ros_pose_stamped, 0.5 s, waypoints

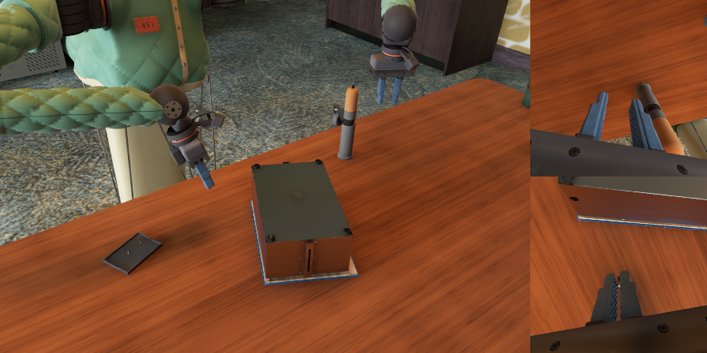R 623 -121 130, 23 27 -94, 96 -19 18, 6. L 658 423 213, 0 0 -100, -50 -87 0, 28. Camera 1476 -539 791, -68 46 -57, 56 83 0
right_pose: {position: {x: 0.6231, y: -0.1208, z: 0.1304}, orientation: {x: -0.753, y: -0.634, z: -0.175, w: 0.030}}
right_gripper: {position: 0.0061}
left_pose: {position: {x: 0.6581, y: 0.4227, z: 0.2126}, orientation: {x: -0.966, y: 0.259, z: 0.001, w: 0.000}}
left_gripper: {position: 0.0284}

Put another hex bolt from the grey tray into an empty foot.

right_pose: {position: {x: 0.6213, y: -0.0160, z: 0.1659}, orientation: {x: -0.675, y: -0.737, z: -0.033, w: 0.002}}
right_gripper: {position: 0.0043}
left_pose: {position: {x: 0.6578, y: 0.4232, z: 0.2123}, orientation: {x: -0.966, y: 0.259, z: 0.001, w: 0.001}}
